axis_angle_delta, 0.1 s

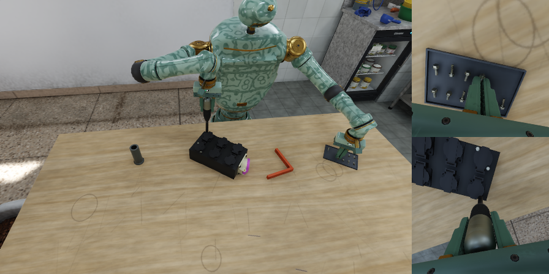R 396 -235 223, 2 0 -100, -16 -99 0, 34. L 563 383 15, 0 0 -100, -57 -82 0, 3. Base. Camera 1116 -328 797, -69 8 -72, 12 99 1

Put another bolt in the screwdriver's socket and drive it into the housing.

right position: 0.1 0.0 0.1; rotation: 0.56 0.82 0.13 0.2; gripper: 2.4
left position: 0.0 -0.1 1.0; rotation: -0.03 0.98 0.20 0.1; gripper: 0.4
